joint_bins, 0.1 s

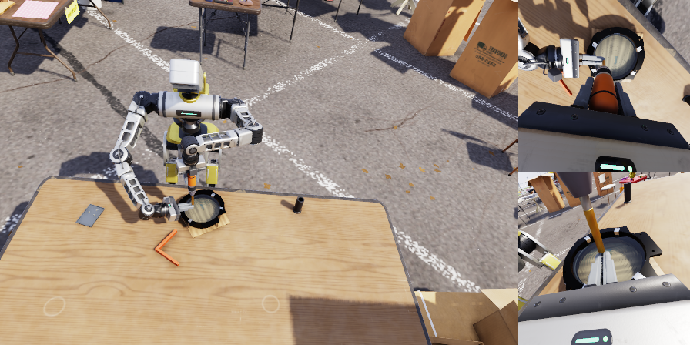R joints 65 17 -86 51 -31 75 -104, 464 32 88, -40 87 -30, 91 42 -1, 2. L joints 107 18 -91 83 -74 96 -95, 459 41 273, -1 0 -100, -33 94 1, 37. Torso joints 370. Base. Camera 1431 153 1396, -67 12 -73, 5 99 12

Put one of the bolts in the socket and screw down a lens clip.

128 128 128 128 128 128 128 0 127 128 129 127 127 129 115 62 128 128 128 128
